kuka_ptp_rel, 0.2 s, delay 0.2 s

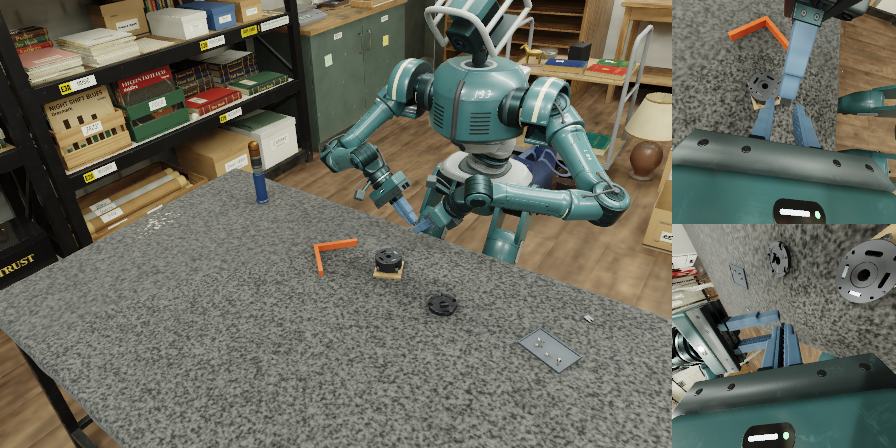R joints 49 26 -50 107 -101 75 62, 425 27 927, 0 71 -70, 1 -70 -71, 4. L joints 57 46 -61 110 -84 64 -37, 425 58 916, 0 -71 -71, -100 0 0, 26. Torso joints 354. Base. Camera 1412 636 1671, -63 -56 -54, -63 78 -7

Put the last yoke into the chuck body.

R: PTP_REL {A1 0.50, A2 1.20, A3 1.26, A4 0.21, A5 1.56, A6 1.94, A7 -2.65}
R: GRIP(0.3)
L: PTP_REL {A1 1.31, A2 4.70, A3 1.45, A4 1.08, A5 2.22, A6 4.43, A7 -3.67}
L: GRIP(31.2)
